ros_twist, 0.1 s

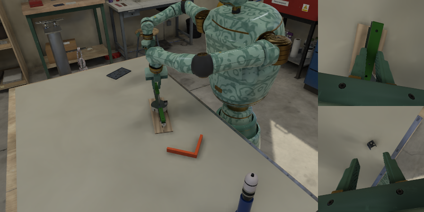R 307 -556 108, 1 0 -100, -78 -62 -1, 45. L 450 -151 117, -8 -26 -96, -95 32 -1, 17. Base. Camera 910 883 779, -34 -75 -57, -89 44 -5

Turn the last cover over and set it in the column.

right_twist: {linear: {x: 0.000, y: 0.000, z: 0.000}, angular: {x: 0.00, y: 0.00, z: 0.00}}
right_gripper: {position: 0.045}
left_twist: {linear: {x: 0.003, y: -0.004, z: -0.088}, angular: {x: 0.00, y: 0.00, z: 0.00}}
left_gripper: {position: 0.000}
cmd_vel: {linear: {x: 0.000, y: 0.000}, angular: {z: 0.00}}
